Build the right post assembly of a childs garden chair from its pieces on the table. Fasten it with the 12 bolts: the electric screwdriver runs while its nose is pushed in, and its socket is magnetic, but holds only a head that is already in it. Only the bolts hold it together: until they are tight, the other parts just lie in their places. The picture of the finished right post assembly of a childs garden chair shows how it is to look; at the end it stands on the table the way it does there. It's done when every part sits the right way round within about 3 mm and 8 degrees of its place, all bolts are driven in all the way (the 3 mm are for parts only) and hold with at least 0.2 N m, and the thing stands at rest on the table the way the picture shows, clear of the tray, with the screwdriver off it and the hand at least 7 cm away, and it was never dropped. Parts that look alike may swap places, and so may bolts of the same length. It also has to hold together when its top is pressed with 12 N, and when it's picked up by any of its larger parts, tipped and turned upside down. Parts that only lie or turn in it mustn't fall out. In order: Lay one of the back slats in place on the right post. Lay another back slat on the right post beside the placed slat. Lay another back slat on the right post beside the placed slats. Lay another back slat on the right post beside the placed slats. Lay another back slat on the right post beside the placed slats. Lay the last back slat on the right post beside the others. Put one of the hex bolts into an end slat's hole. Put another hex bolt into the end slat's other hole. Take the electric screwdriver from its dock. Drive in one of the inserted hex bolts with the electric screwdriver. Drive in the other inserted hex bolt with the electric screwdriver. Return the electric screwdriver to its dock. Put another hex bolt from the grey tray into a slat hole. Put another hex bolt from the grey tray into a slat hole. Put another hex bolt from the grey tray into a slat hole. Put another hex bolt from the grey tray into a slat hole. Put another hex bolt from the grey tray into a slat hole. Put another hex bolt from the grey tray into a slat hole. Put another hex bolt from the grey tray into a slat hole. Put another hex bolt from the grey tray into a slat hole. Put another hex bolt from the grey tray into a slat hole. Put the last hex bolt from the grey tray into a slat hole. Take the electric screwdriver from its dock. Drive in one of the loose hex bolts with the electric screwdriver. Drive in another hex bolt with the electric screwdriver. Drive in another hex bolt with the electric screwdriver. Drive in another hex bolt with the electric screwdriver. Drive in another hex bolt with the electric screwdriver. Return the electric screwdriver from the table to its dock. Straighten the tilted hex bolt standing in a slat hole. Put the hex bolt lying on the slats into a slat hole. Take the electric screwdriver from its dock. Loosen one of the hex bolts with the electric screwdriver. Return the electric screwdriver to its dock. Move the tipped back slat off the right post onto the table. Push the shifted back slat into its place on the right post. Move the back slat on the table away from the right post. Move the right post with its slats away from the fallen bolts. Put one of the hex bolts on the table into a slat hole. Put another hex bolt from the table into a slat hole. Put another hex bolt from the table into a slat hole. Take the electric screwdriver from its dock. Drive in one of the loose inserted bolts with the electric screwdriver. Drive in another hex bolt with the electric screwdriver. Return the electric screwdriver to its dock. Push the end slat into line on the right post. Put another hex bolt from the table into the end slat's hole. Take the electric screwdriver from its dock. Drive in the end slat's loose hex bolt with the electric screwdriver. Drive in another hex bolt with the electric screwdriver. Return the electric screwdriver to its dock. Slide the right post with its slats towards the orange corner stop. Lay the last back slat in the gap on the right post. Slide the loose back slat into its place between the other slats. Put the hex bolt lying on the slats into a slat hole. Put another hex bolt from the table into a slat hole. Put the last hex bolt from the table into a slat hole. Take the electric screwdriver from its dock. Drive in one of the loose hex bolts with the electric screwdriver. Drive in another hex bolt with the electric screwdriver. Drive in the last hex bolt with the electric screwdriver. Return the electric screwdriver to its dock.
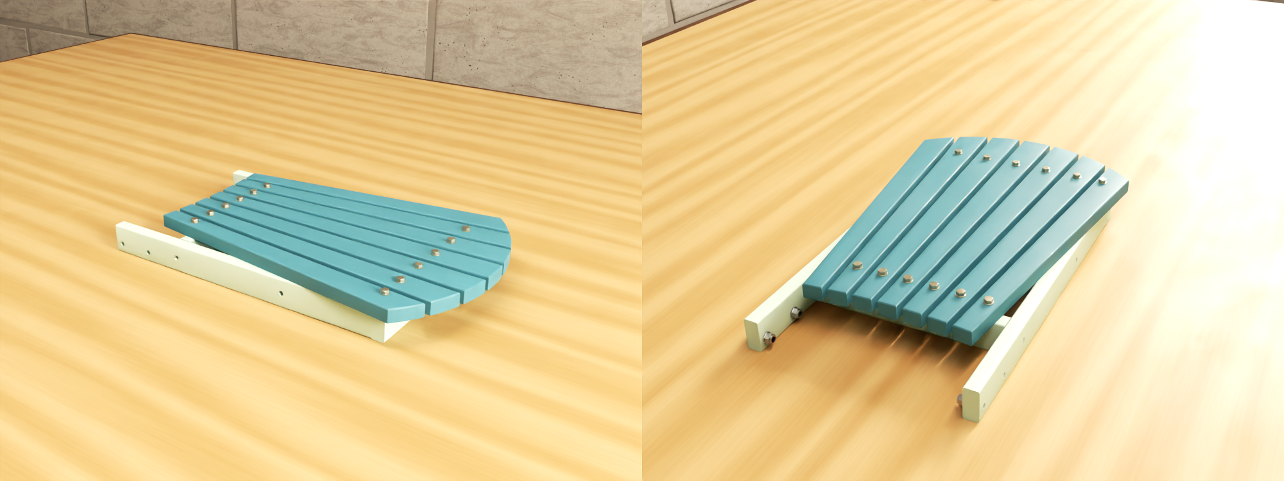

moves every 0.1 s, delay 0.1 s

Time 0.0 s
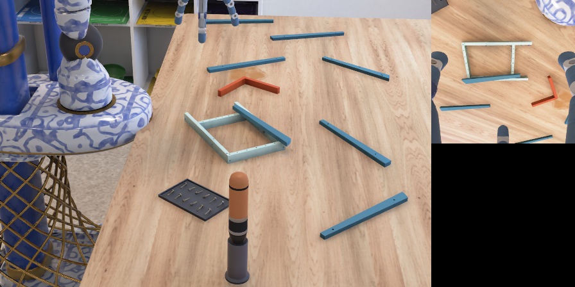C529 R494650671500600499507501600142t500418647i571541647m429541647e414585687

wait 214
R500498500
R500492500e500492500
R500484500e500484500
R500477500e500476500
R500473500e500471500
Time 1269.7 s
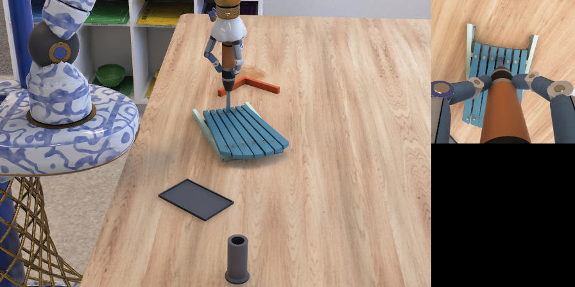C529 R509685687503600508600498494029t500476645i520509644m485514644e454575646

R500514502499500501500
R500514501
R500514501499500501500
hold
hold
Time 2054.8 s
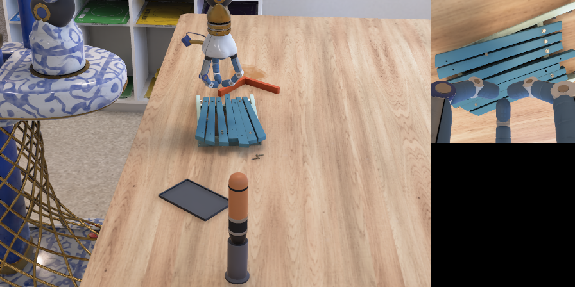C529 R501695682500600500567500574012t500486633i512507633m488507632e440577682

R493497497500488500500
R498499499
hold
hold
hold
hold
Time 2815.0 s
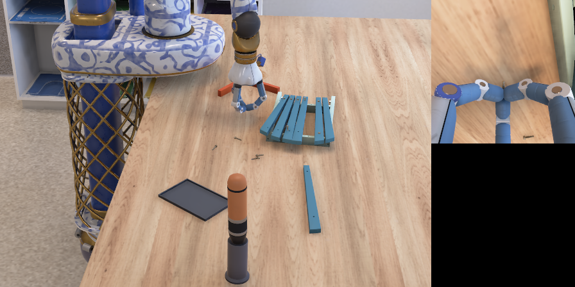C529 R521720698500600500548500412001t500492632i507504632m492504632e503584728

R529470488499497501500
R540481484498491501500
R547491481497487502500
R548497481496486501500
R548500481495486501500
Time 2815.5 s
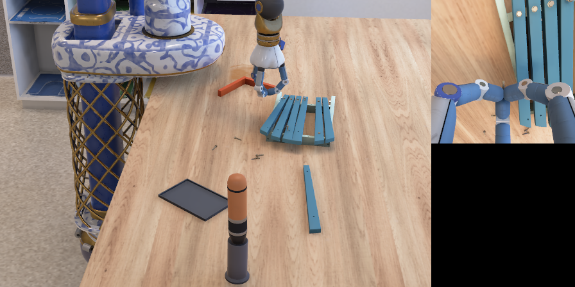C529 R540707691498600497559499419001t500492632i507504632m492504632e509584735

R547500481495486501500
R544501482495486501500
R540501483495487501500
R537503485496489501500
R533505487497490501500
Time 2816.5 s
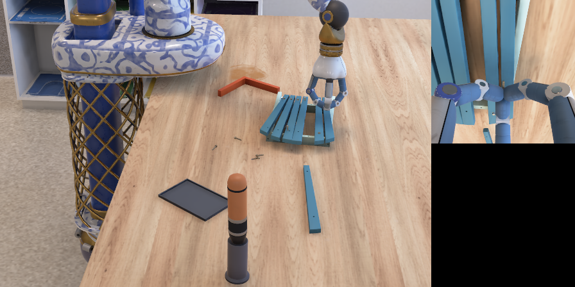C529 R575713679497599487581494442001t500492632i507504632m492504632e526605731

hold
Rm503499498
hold
hold
hold
hold
R500500500
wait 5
R499500500t500503498i495497496m504498498
R496503501500499500500t500504497i494496495m505498496
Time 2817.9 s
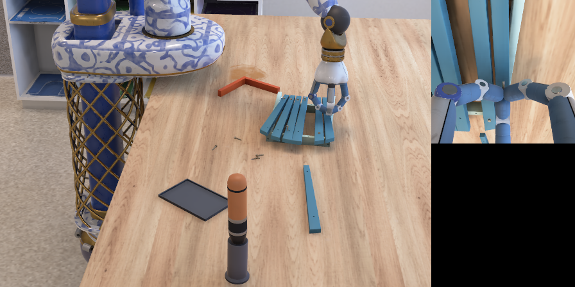C529 R576715678498599486581494442001t500492632i507504632m492504632e527605731

R493505502500498500500
R493506502
R495504502m505498497
R497504502
R499503501
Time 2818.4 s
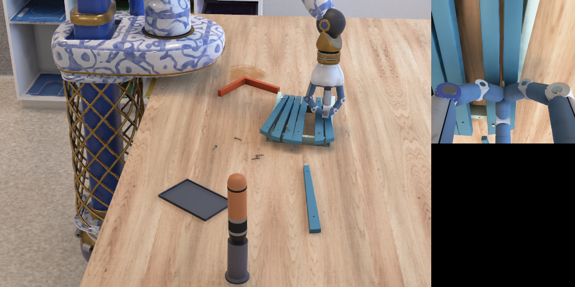C529 R573717679498599486582494443000t500492632i507504632m493504631e526604731

hold
Rt500503498i495497496m504498498
R500500500t500501499i498499498m502499499
Rt500499500i501500500m499500500
Ri501501500m499501500
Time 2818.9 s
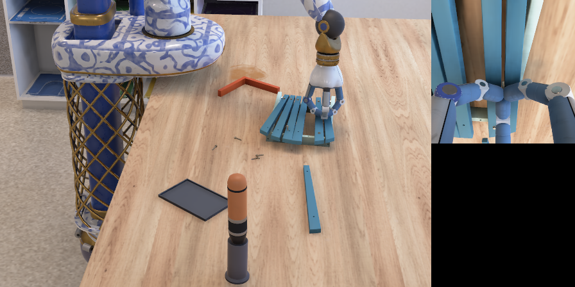C529 R573718679498599486582494443001t500492632i508504632m493504631e526605730

Rt500498500i502501500m498501500
Rt500497500i503502500m497502500
Rt500495500i503502500
Rm497502501
Rt500497501i502501501
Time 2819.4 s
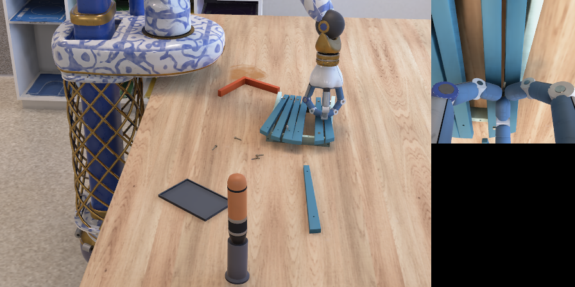C529 R573718679498599486582494443007t500489632i510506632m490506631e526605730

R500501500507500499500
R500501501514498498500
R499501499512488499500
R500500500506475500500
R501500501502468500500
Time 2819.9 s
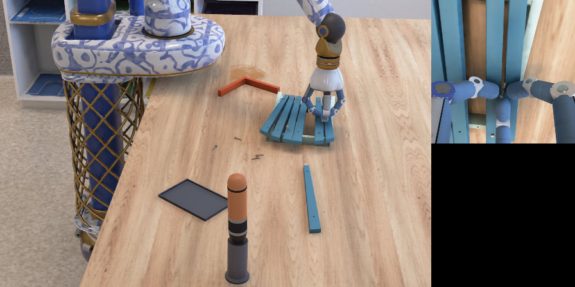C529 R573718680499600499586500449012t500486633i512507633m488507632e523607724

R500500500500470500500
R499500499500495500500
R500500500500525500500
R500500500500543500500
R500500500500547500500
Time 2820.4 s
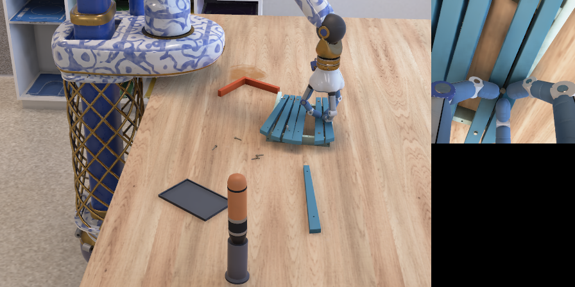C529 R573718680499600500591501458012t500486633i512507633m488507632e523608723

R500500500500547500500
R500500500500542500500
R499500500500511500500
R499499501500476500500
R499499500500465500500
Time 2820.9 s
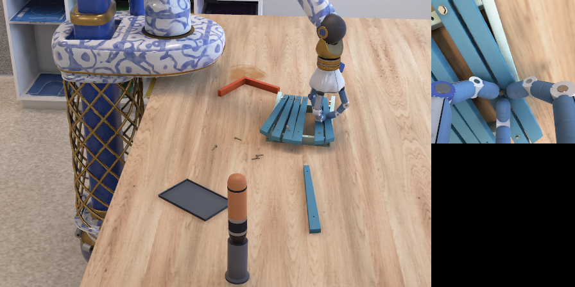C529 R573718680499600501558501419012t500486633i512507633m488507632e525608725

R500499500500473500500
R500500500500486500500
R501500500500495500500
hold
R500500500
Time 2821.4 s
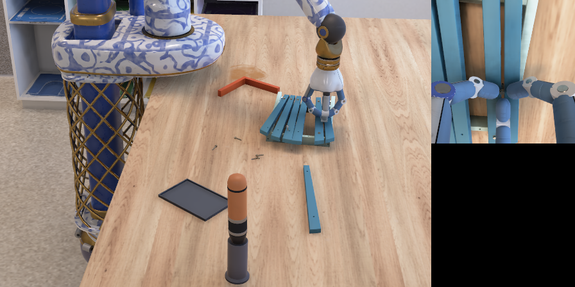C529 R573718680499600501581501442012t500486633i512507633m488507632e523608724

Rt500503500i498499500m501499501
Rt500505500i496498500m504498501
Rt500505500i495498500m504498500
Rt500505500i495497500m505497500
Rt500505500i495497500m505497500
Rt500505500i496497500m505497500
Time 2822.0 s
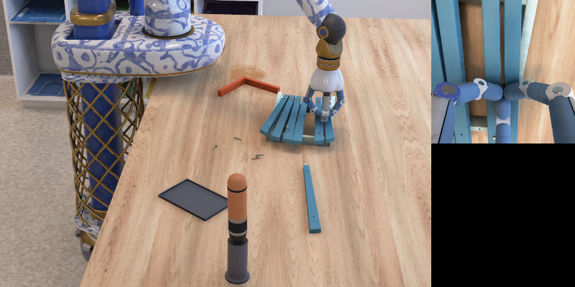C529 R573718680499600501581501442001t500492633i507504633m492505633e523608724

Rt500502498i498498497m503498497
Rt500503496i495497495m505497495
hold
Rt500504496m505497495
Rt500505496i494497495m506497495
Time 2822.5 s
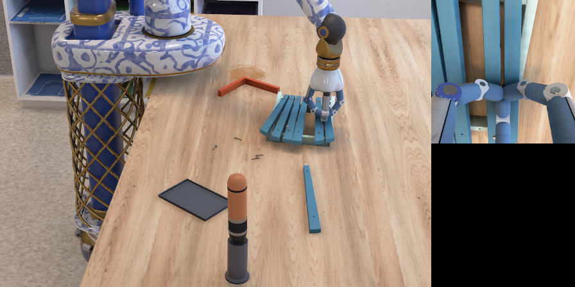C529 R573718680499600501581501442000t500492633i507504633m493504633e523608724

R500498500m507496494
R500495500i493496494
R500491500
R500489500
R500488500
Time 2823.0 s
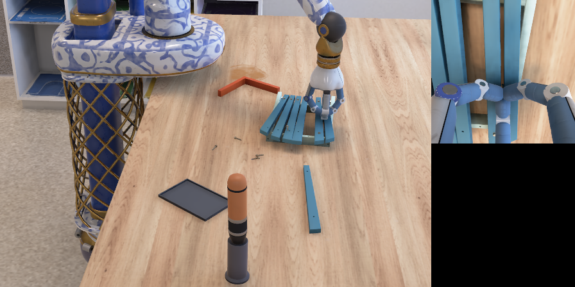C529 R573716680499600501581501442000t500492633i507504633m493504633e523606724

R500488499
R497488496500501500500
R492488492500503500500i493496495
R484493485500507500500
R477498479500510500500
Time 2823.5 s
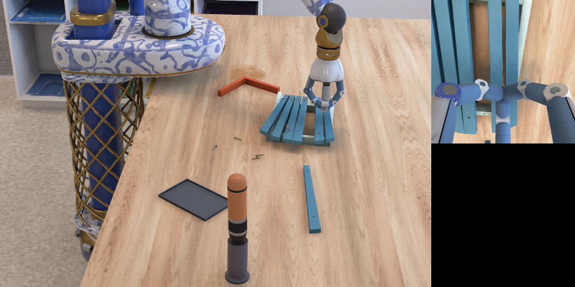C529 R572710678499600501580501440000t500492633i507504633m493504633e521604724

R474500475500511500500
R474500475500511500500
R477500477500510500500
R479500479500509500500
R482500482500508500500
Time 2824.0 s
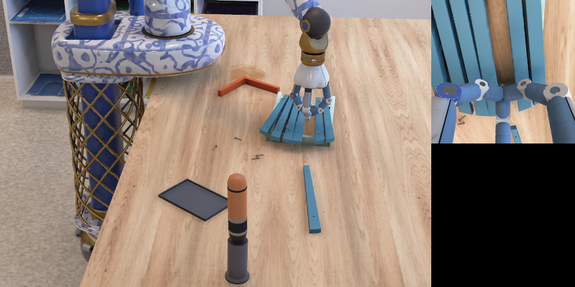C529 R559710664500600501567501425000t500492633i507504633m493504633e515604718

R485501486500507500500
R490504491
R495506495499502500500
R498505498
hold
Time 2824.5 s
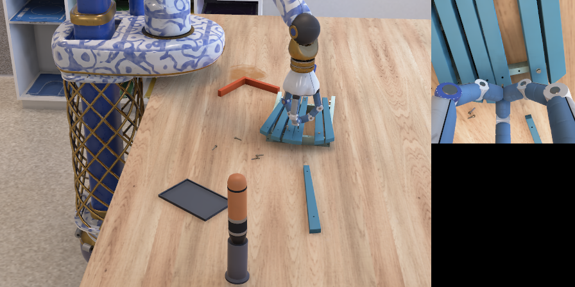C529 R554712659500600500560501420000t500492633i507504633m493504633e514605715

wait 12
Rt500506496
hold
hold
hold
hold
R500500501i494496495
R502501503
R503502505
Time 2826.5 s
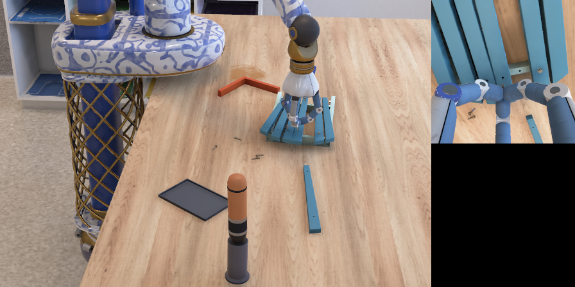C529 R553712659500600500560500420000t500492633i507504633m493504633e514605715

R503502505
R501502503
hold
R500502500
hold
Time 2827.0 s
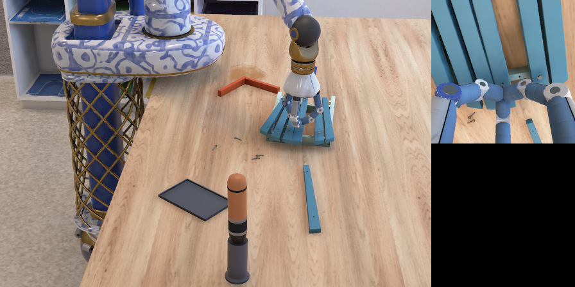C529 R554713660500600500560500420000t500492633i507504633m493504633e515605716

R500501500
R499501500
hold
R500501500
R500502500
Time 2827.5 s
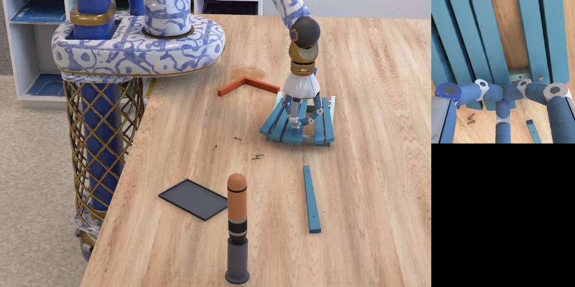C529 R554714660500600500560500420000t500492633i507504633m493504633e515606716

hold
hold
hold
hold
hold
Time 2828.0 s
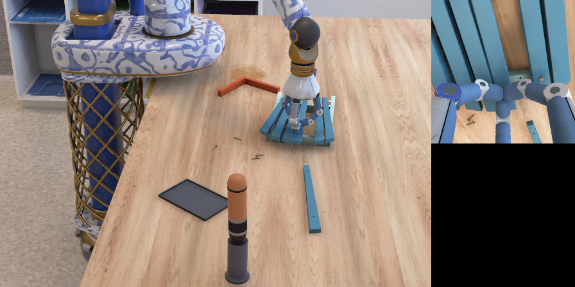C529 R554714660500600500560500420000t500492633i507504633m493504633e515606716

hold
hold
R500500500
R500501500
R500502500
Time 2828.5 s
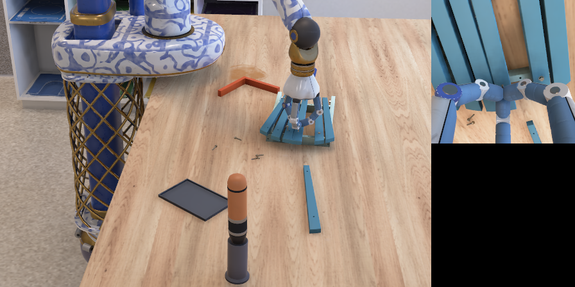C529 R554714660500600500560500420000t500492633i507504633m493504633e515606716

R500503500
R500503500
R500503500
R500502500
R500502500
